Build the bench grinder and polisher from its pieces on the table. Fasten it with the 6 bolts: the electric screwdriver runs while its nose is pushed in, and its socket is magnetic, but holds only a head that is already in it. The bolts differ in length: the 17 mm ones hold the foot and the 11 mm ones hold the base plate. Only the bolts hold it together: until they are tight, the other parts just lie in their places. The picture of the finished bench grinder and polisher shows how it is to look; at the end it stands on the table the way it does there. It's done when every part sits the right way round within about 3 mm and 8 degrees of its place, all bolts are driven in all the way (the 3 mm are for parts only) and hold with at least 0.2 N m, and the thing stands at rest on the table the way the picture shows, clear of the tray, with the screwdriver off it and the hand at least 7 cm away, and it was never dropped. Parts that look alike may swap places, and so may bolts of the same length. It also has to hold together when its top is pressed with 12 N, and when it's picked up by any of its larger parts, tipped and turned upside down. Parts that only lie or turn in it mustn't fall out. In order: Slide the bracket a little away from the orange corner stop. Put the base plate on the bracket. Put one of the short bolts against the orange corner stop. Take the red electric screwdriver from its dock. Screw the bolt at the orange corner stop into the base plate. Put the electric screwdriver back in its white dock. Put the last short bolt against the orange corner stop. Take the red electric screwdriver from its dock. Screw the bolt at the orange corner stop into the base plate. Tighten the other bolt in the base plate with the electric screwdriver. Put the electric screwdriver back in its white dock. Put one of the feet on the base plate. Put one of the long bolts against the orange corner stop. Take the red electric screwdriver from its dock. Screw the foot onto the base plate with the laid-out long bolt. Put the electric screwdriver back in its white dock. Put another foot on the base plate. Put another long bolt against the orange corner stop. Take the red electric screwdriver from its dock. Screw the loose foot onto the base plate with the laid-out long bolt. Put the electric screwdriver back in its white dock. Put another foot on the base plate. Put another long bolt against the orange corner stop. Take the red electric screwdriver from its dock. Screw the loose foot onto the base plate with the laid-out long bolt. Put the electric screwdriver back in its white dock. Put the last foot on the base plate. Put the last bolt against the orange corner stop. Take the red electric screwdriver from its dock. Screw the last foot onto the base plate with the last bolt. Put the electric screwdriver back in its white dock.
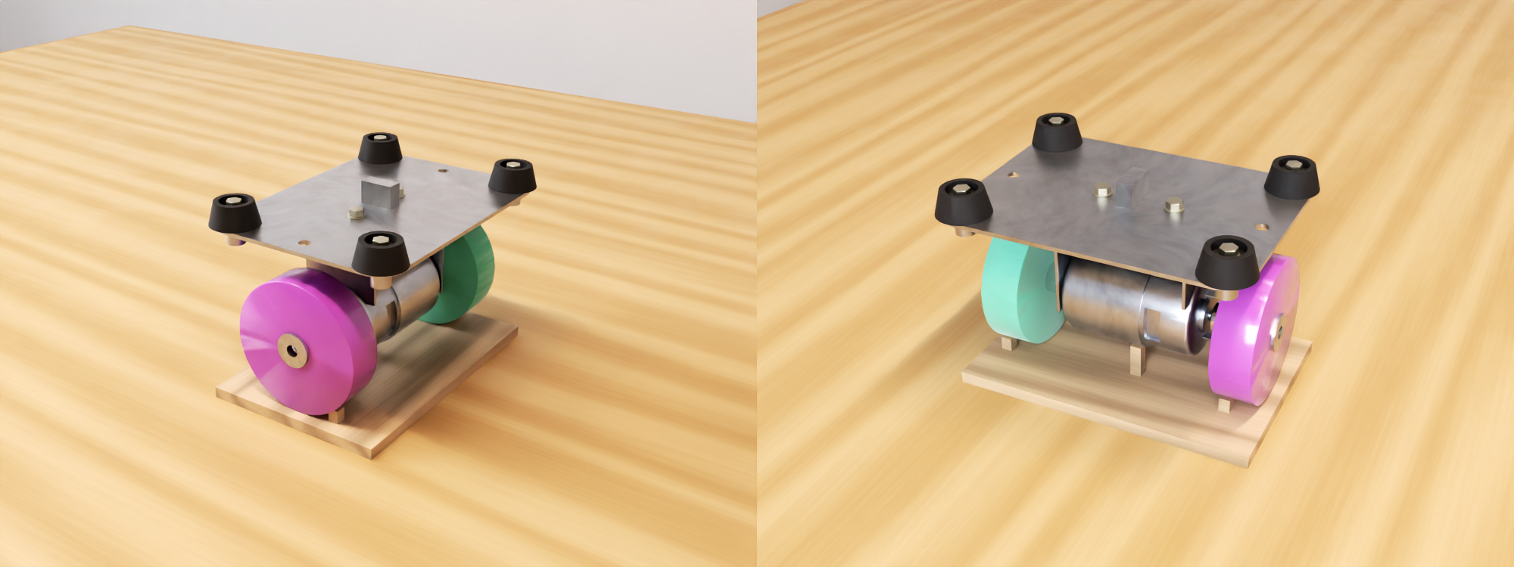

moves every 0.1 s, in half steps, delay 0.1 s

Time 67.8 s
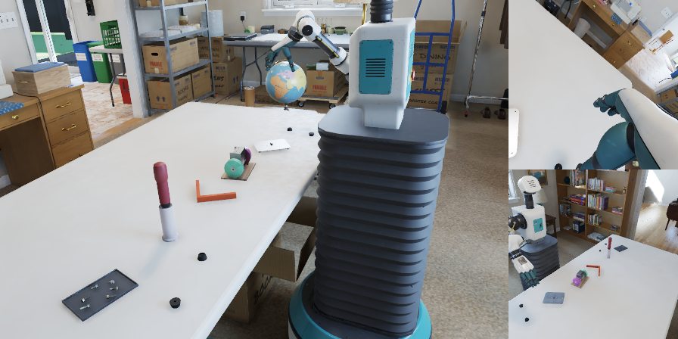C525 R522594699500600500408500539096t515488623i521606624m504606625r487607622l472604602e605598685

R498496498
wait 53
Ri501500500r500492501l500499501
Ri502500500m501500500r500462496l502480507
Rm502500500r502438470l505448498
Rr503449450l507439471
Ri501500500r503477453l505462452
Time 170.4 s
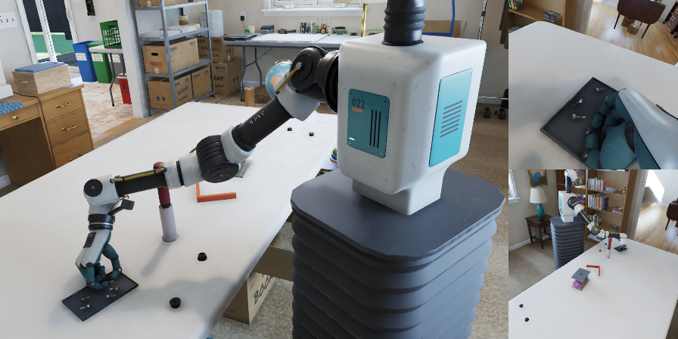C525 R405671449532593482455498411000t518536606i518558608m507543574r490540566l479539560e474603485

Ri501495500
Ri500495500
Rt499501501i500496500
Rt499502501
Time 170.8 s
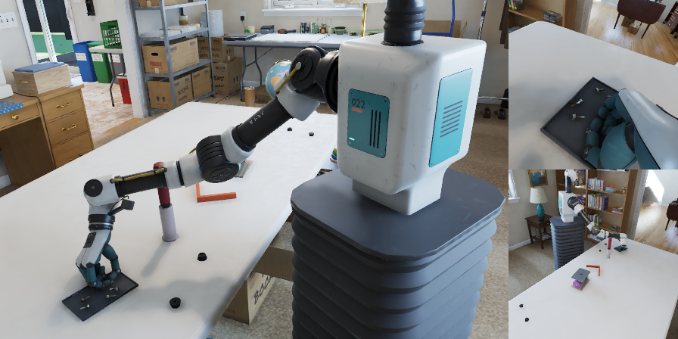C525 R405671449532593482455498411000t518538606i519552608m507543574r490540566l479539560e474603485

R504500501t499500499i500499499
Rt500502498i501496497m500500498r500500498l500500498
Rm500500497r500500497
Rt500503499m500500497r500500497l500500497
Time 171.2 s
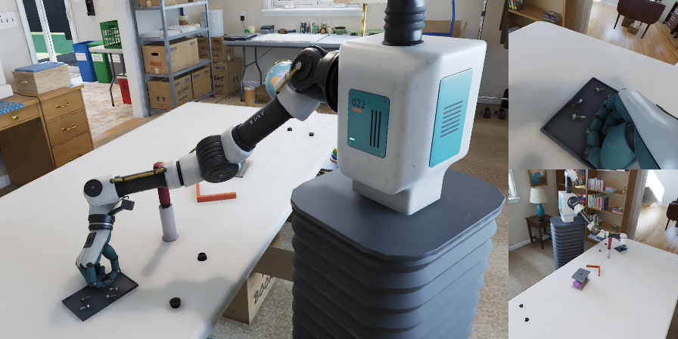C525 R405671449532593482455498411000t518538605i519552607m507543572r490540564l479539558e474603485

R504494501t500504499i501495498m500500497r500500497
R504488501m500500497r500500497l500500498
R504480499m500500497r500500497l500501498
R504476499t501504498m500500497r500500497l501501498
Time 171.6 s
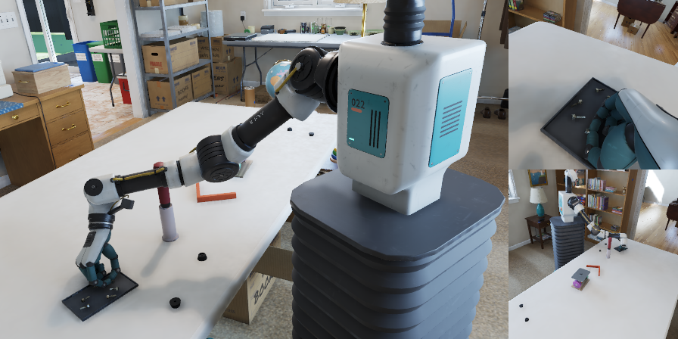C525 R405669449532593482455498411000t518538606i520552608m507543569r490540560l479540555e474603486

R504478499m500500497r500501497l500501498
R502478498m500500497l500500498
R502482498m500500497l500500498
Rm500501498r499501498l500501498
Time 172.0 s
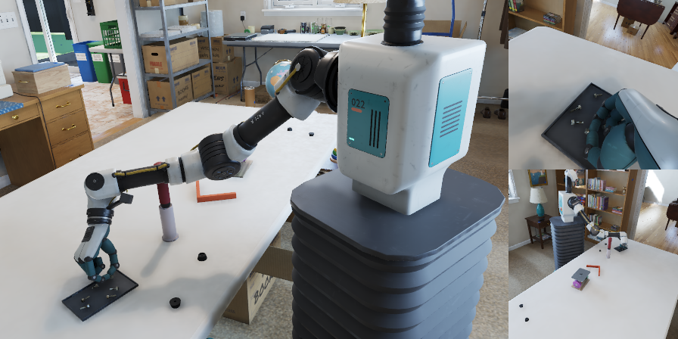C525 R405666449532593482455498411000t518538606i520552608m507543565r491541558l479540553e475603488

R504494501m500501498
Rm500501499r500501499
Rr500502499
hold
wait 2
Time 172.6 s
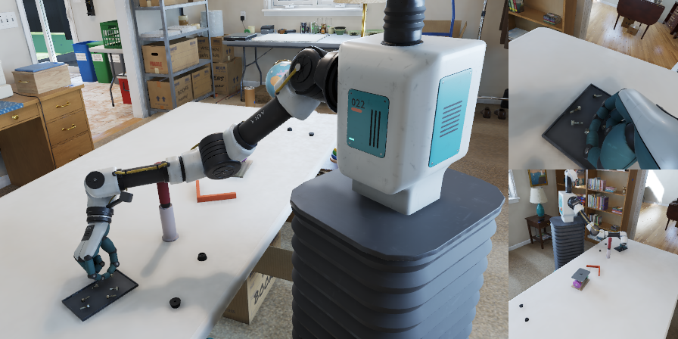C525 R405666449532593482455498411000t518538606i520552608m507545563r490543556l478542551e475603489

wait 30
R503494496
R502488490498500502500
R502476480495498503500
R502460470491496502500t501505498
R502440458487492505500
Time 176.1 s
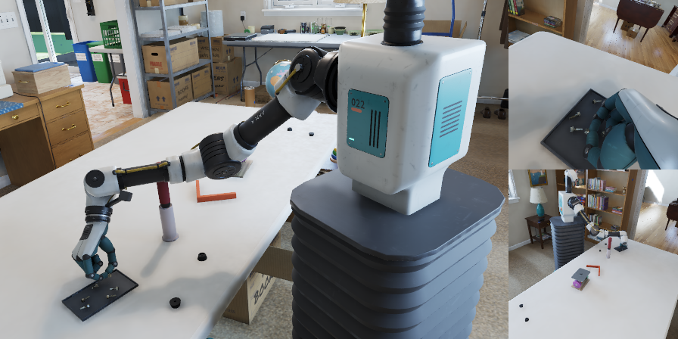C525 R405662445532593479456495410000t518538606i520552608m507545563r490543556l478542551e475603489

R503422454484486509500
R504406458482482511500
R506396471483478513500
R510392490488476518500
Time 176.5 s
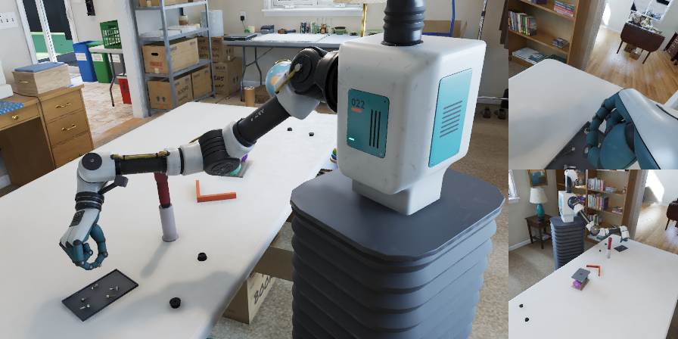C525 R405644437527592472468481407000t518538606i520552608m507545563r490543556l478542551e474600492

R516394511494472521500
R521398529498470522500
R521404537502470521500
R524410544506470522500
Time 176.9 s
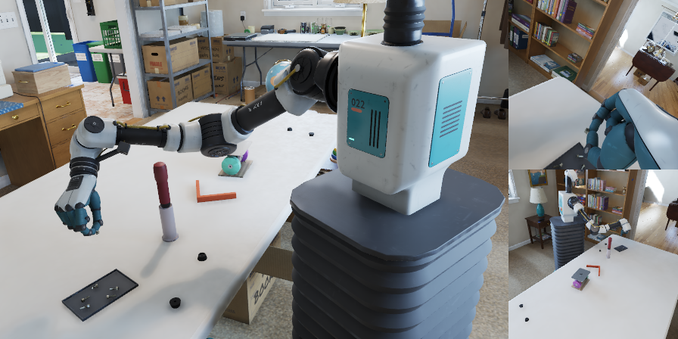C525 R407623442518595475492476403000t518538606i520552608m507545563r490543556l478542551e473590503

R527418550510470520500
R530422553512468519500
R532426551514468519500
R531434549515470517500
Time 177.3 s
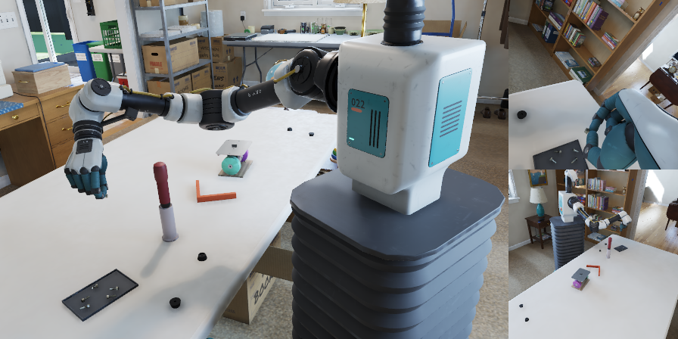C525 R412607453507599486517485403000t518538606i520552608m507545563r490543556l478542551e473576515

R530444543516474513500
R526454532513480509500
R520468522509486506500
R512480513505492503500
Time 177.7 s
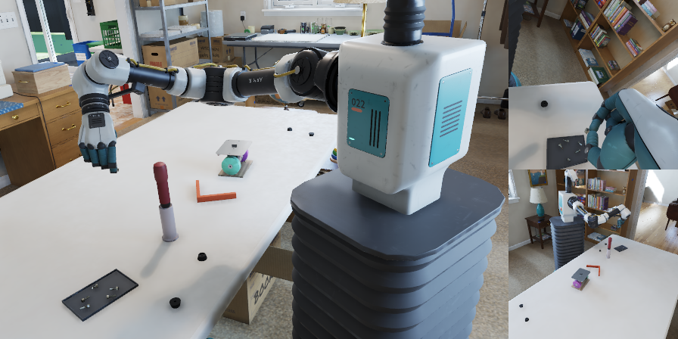C525 R417598460500600496533496406000t518538606i520552608m507545563r490543556l478542551e474564521

hold
hold
hold
hold
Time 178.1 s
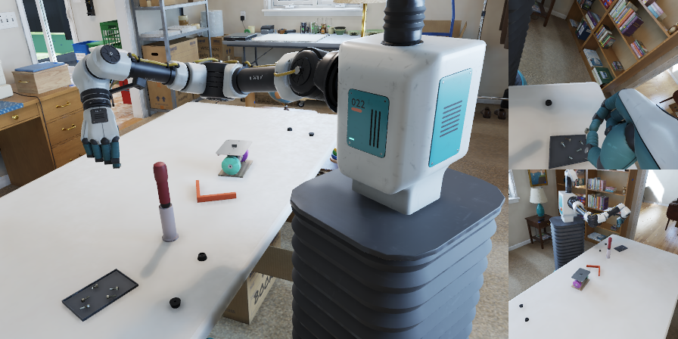C525 R418597461500600497534497406000t518538606i520552608m507545563r490543556l478542551e474563522

hold
Rt502504498
B496499500
B491497500
R505496503 B486494500
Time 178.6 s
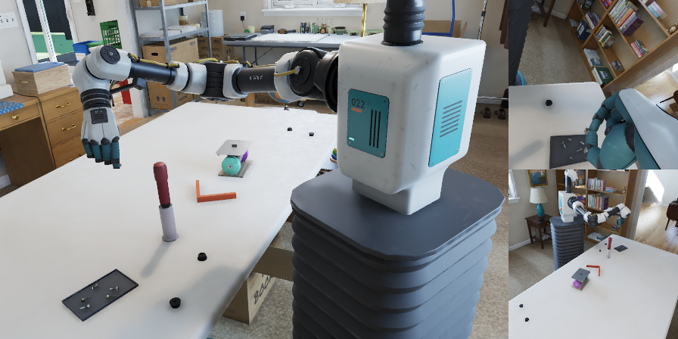C525 R418597462500600497534497406000t519538606i520552608m507545563r490543556l478542551e475564523

B481492500
Rt500505497 B475490500
B471488499
B467487499
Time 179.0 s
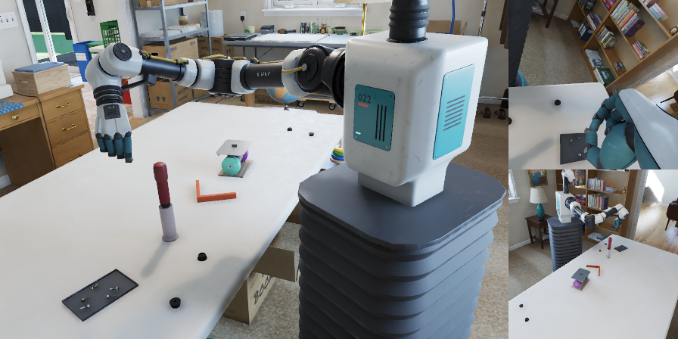C525 R424597472500600497534497406000t519538606i520552608m507545563r490543556l478542551e481563533

B462485500
B458484500
B455483500
B453482499
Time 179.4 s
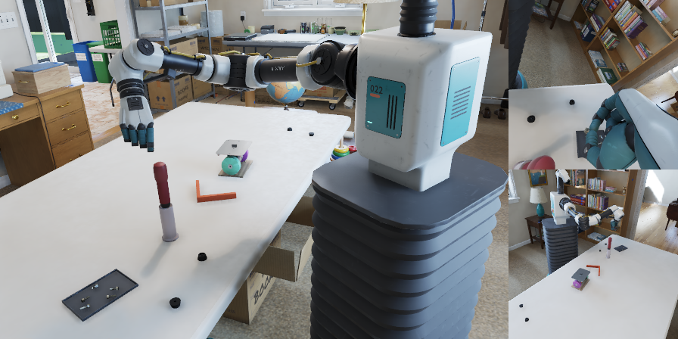C525 R434597488500600497534497406000t519538606i520552608m507545563r490543556l478542551e491563549

B451480499
B450480500
B449480500
B448480499
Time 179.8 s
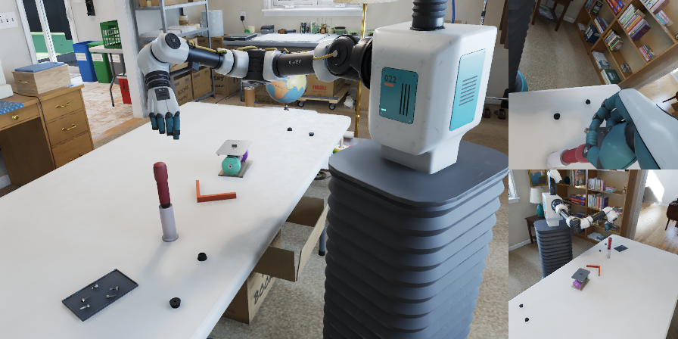C525 R446597508500600497534497406000t519538606i520552608m507545563r490543556l478542551e503563568

B448479499
B450480500
B452481500
B454482499
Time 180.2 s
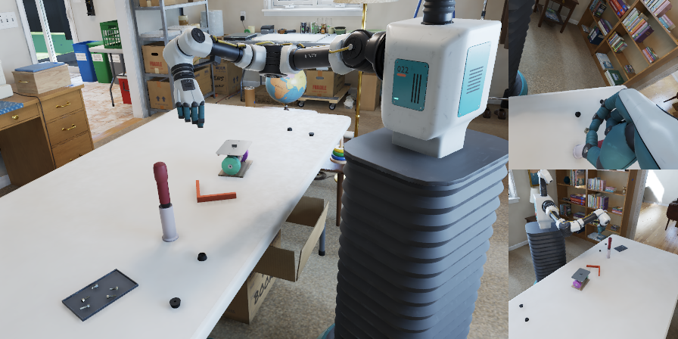C525 R459597529500600497534497406000t519538606i520552608m507545563r490543556l478542551e516563589

B456483499
B460484500
B463485500
B468487500
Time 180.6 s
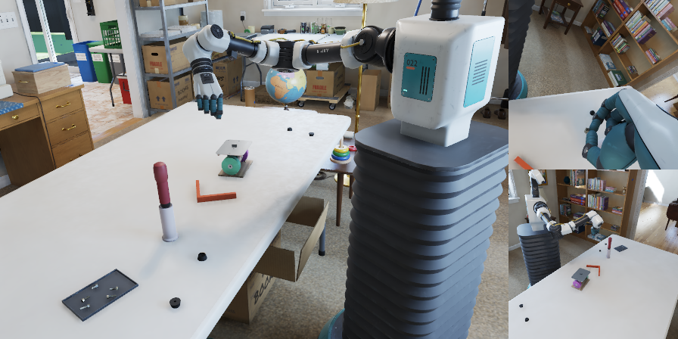C525 R469597545500600497533497406000t519538606i520552608m507545563r490543556l478542551e526563605

B472489500
B476491500
B481493499
B487495499
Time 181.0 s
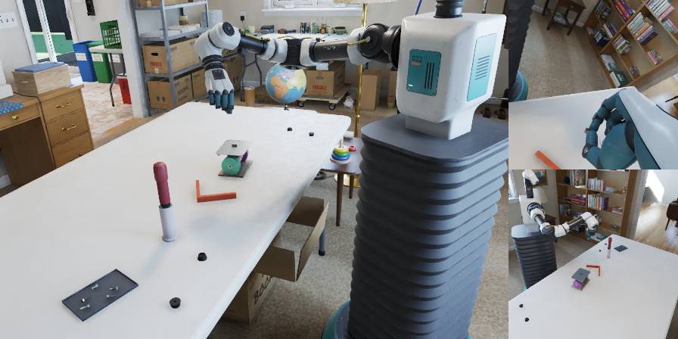C525 R476597555500600497533497406000t519538606i520552608m507545563r490543556l478542551e532563615

B492497500
hold
hold
hold
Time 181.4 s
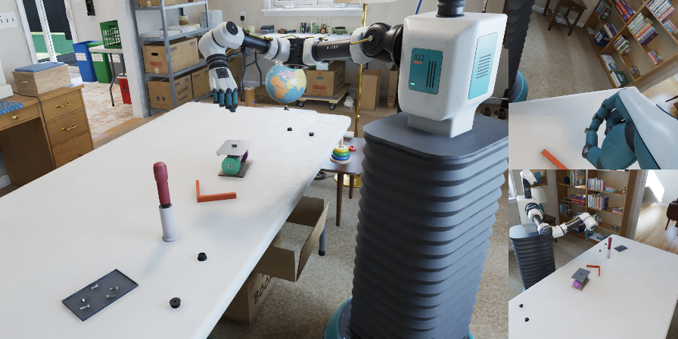C525 R477597557500600497533497406000t519538606i520552608m507545563r490543556l478542551e533563617

hold
hold
hold
hold
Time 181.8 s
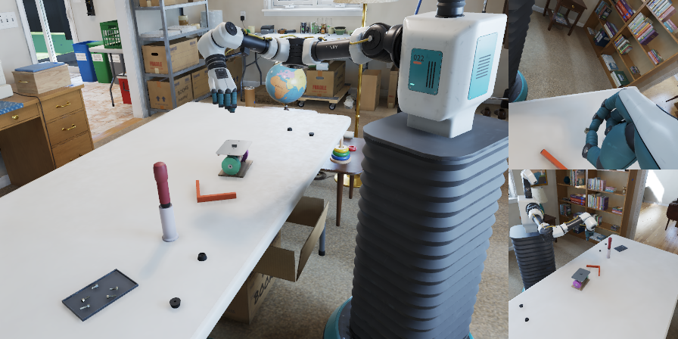C525 R476597557500600497533497406000t519538606i520552608m507545563r490543556l478542551e533563617

R502496498
hold
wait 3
R500504498
R496514499
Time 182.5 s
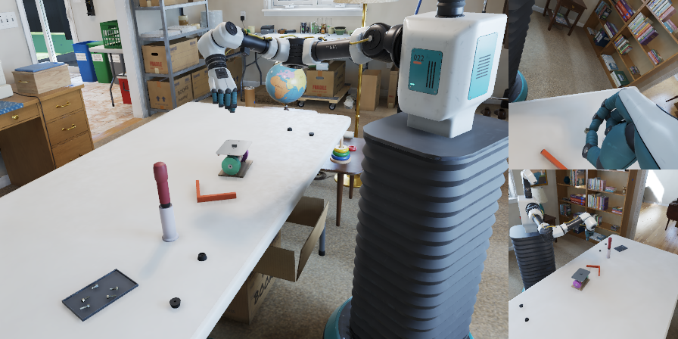C525 R476597557500600497533497406000t519538606i520552608m507545563r490543556l478542551e533564617

R490532500498500502500
R486550499
R484570499498502502500
R484584499497502504500
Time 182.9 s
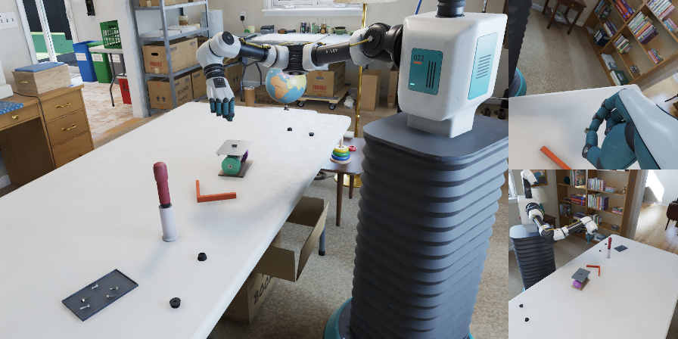C525 R473608557500600496533496406000t519538606i520552608m507545563r490543556l478542551e533571614

R487596502
R492600500
R500602498
R508602500504498501500
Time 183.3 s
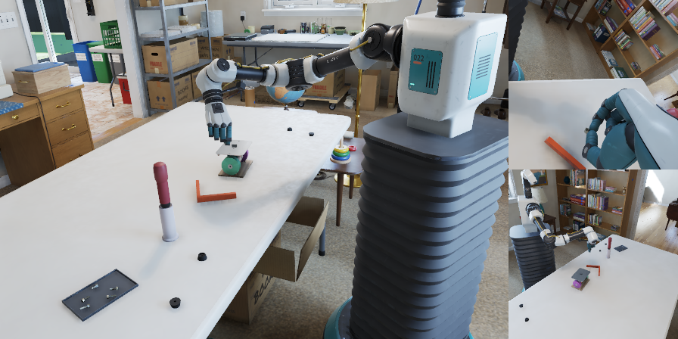C525 R471629557499600495532495406000t519538606i520552608m507545563r490543556l478542551e535584608

R514598501
R518594500504498499500
R520586500
R521572498502498498500
